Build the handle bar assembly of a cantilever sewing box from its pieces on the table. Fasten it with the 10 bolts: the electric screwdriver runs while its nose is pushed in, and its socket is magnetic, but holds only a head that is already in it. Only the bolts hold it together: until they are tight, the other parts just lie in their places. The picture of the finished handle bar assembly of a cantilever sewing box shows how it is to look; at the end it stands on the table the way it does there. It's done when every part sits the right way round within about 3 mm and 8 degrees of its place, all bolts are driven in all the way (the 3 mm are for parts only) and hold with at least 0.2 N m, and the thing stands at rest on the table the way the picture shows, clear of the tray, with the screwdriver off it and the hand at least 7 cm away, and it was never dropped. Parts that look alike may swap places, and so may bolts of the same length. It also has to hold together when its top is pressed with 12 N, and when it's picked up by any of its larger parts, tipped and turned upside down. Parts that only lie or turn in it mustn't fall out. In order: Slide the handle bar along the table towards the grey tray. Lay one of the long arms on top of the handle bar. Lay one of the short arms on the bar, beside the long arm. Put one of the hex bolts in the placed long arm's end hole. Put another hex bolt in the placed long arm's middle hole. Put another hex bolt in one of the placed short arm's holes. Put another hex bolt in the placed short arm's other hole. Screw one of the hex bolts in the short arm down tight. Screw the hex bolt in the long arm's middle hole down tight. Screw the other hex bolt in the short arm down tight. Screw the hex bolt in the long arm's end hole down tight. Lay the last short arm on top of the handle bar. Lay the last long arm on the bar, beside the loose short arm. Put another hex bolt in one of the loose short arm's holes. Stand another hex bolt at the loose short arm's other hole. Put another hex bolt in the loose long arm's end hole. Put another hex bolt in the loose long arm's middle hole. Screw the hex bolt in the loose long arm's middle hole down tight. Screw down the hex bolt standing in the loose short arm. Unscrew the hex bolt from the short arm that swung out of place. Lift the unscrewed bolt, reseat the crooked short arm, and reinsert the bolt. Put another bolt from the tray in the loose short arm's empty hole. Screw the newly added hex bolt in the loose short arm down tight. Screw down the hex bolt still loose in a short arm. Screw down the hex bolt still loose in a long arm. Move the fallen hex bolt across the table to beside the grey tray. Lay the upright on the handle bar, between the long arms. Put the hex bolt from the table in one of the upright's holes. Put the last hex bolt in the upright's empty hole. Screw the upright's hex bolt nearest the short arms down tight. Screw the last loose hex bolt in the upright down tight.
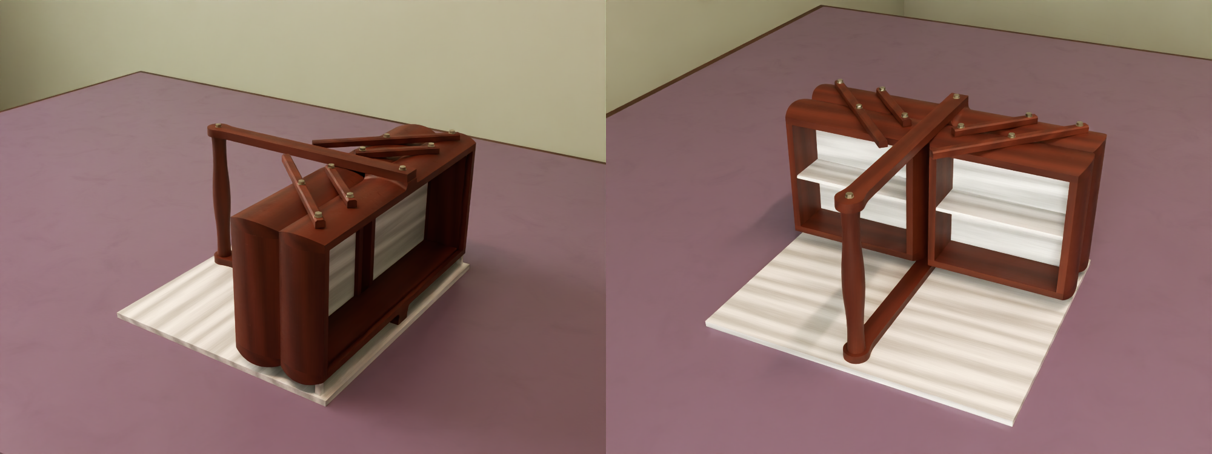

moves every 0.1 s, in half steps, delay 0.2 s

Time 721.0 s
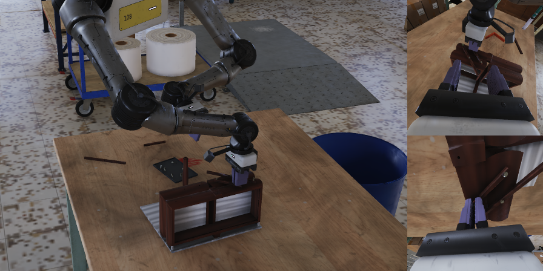C527 R537748658500600504483496599006e460677636 L510722686562538431426499433054e537692778

R500500500500618500500
R499500502500620500500
R499500502500618500500e490524518
R499500502500618500500
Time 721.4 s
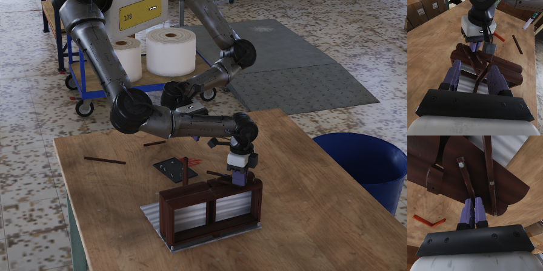C527 R538748656503600502567496574006e458682639 L510722686562538431426499433054e537692778

R500500500501618498500
R500500500500618500500
R500500500500618500500e492522527
R500500500500618500500
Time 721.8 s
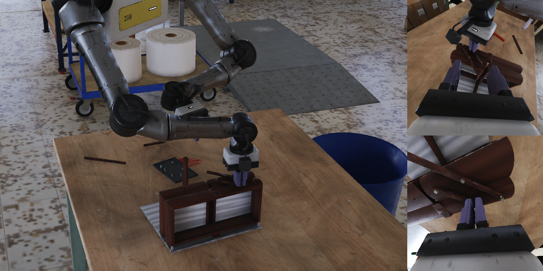C527 R537748655504600499600496495006e456688645 L510722686562538431426499433054e537692778

R499500502500618500500
R499500502500618500500
R500502500500618500500e495522536
R500502500500582500514e498518530
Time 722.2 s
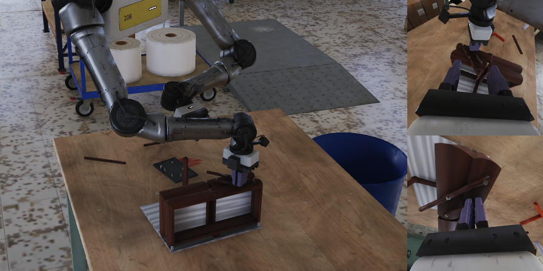C527 R536748654503600497568496427006e454693652 L510722686562538431426499433054e537692778

R500502500500490500504
R500502500498412499500
R500502500498382499500
R500500500500380500500
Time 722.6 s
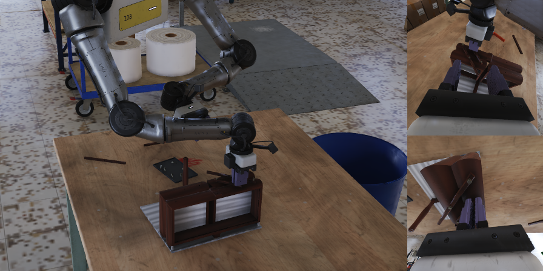C527 R536748654503600497573496432013e454694653 L510722686562538431426499433054e537692778

R500498500500382500500e507470461
R500498500500380500500
R500500500500380500500
R502500501500382500500
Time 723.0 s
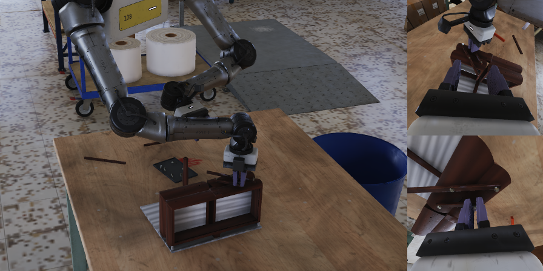C527 R537748655505600499600495504010e455688645 L510722686562538431426499433054e537691778

R500500500500382500500
R500500500500382500500e512470471
R500500500500382500500
R501498498500382500500
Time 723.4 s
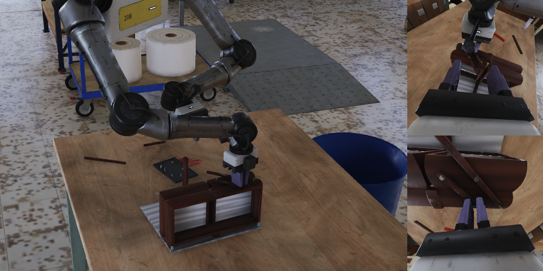C527 R538748657504600503559495580010e457683640 L510722686562538431426499433054e537692778

R500498500502380501500
R500498500499380502500
R500500500500382500500
R500500500500382500500
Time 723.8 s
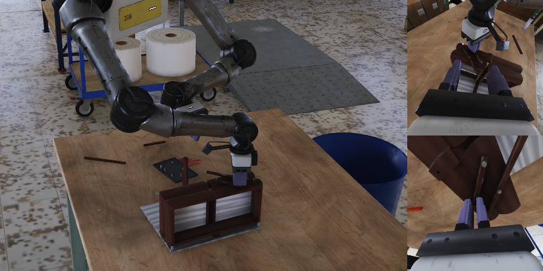C527 R536748658500600504464496593010e460677636 L510722686562538431426499433054e537692778

R500500500500380500500e515472483
R500500500500380500500
R501498498500380500500
R500498500500382500500
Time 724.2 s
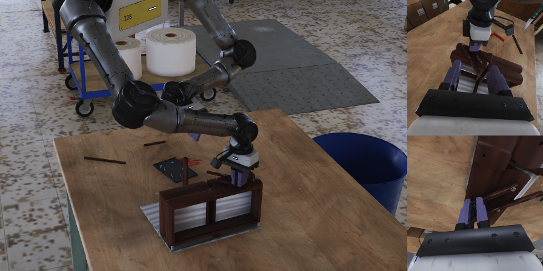C527 R535748657497600502405496530010e463672633 L510722686562538431426499433054e537692778

R500500500500382500500
R500500500500380500500
R500500500500380500500e515476495
R500500500500382500500
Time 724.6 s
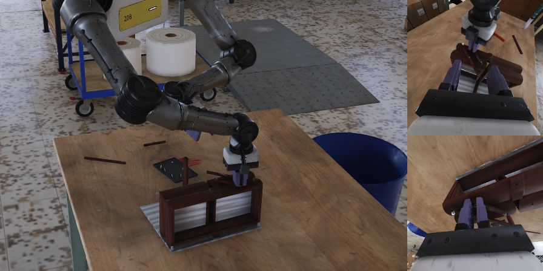C527 R534748656497600499411496454010e465668631 L510722686562538431426499433054e537692778

R500500500500382500500
R499502502500380500490
R500500500500380500500
R501498498500400500500
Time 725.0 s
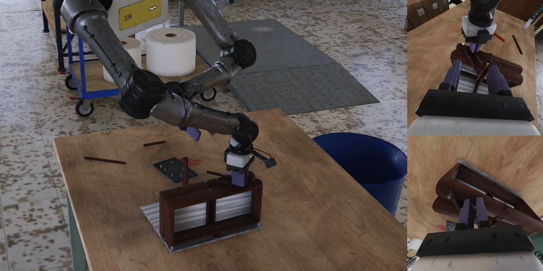C527 R534748654499600496481496402010e467664630 L510722686562538431426499433054e537692778

R500498500500446500500
hold
R500500500
hold
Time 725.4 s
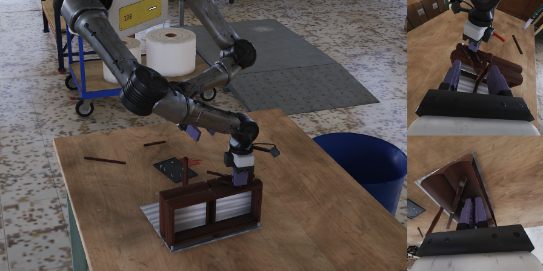C527 R535748654501600496527496404006e468662630 L510722686562538431426499433054e537692778

hold
hold
hold
hold
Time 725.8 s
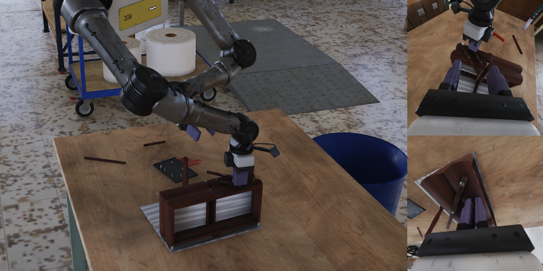C527 R535748654501600496527496404006e468662630 L510722686562538431426499433054e537692778

hold
hold
hold
R500500500500522500500e503496500
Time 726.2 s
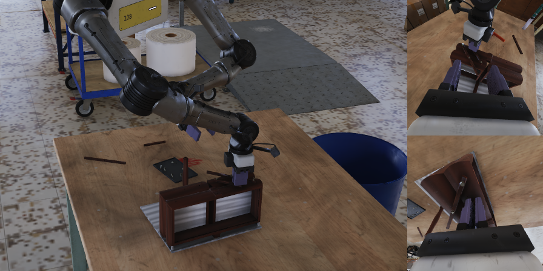C527 R535748654501600496527496404006e468662630 L510722686562538431426499433054e537692778

R500500500500568500500
R500500500500604500500
R500500500500618500500
R499500502500620500500
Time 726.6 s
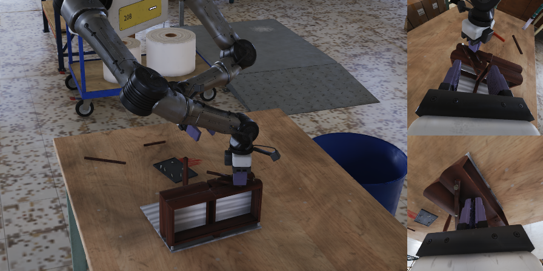C527 R535748654499600496471496404006e468663630 L510722686562538431426499433054e537692778

R499500502500618500500e492516503
R499500502500618500500
R499500502502618501500
R499500502502618501500
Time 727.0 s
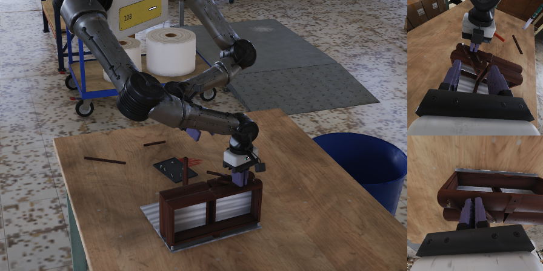C527 R534748656497600499407496463006e465667631 L510722686562538431426499433054e537692778

R499500502500618500500
R500500503500620500500e491518508
R500500503500620500500
R500500503502618501500
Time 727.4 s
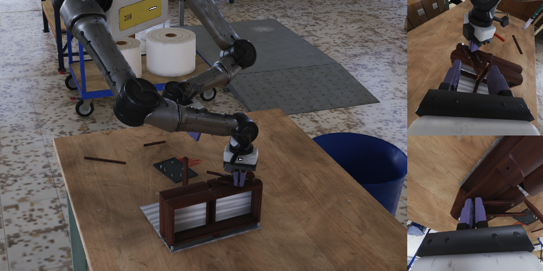C527 R535748657497600502408497539006e462672633 L510722686562538431426499433054e537692778

R500500500500618500500
R500500500500620500500
R500500500500620500500e489520512
R500500500500618500500
